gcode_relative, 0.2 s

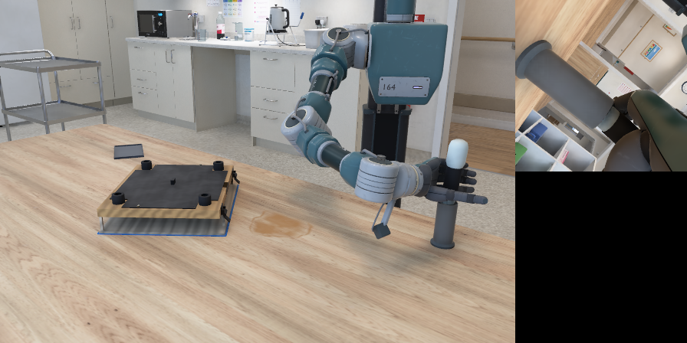R 553 109 120, 9 99 -10, -99 8 -14, 96, tips 15 -12 123, 21 106 124, 4 106 125, -12 107 122, -28 104 103. Base. Camera 1499 -180 472, -94 -14 -32, -15 99 -1

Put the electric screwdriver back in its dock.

G91 G1 X-2.0 Y-27.6 Z4.7 A0.0 B0.0 C0.2 S96.0
